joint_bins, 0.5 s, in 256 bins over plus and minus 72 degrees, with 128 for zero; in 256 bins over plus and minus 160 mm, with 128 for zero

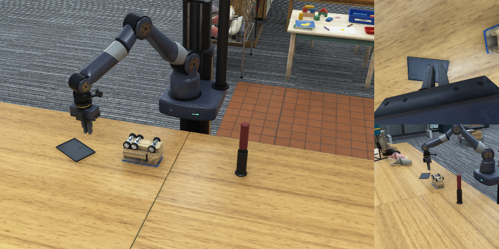R joints 28 54 58 -2 71 158, 553 -272 89, -7 0 -100, 10 100 -1, 10. Torso joints 430. Base. Camera 2003 548 1120, -82 -23 -53, -27 96 1

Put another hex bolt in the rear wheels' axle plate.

134 130 143 134 93 144 23 128 128 128 128
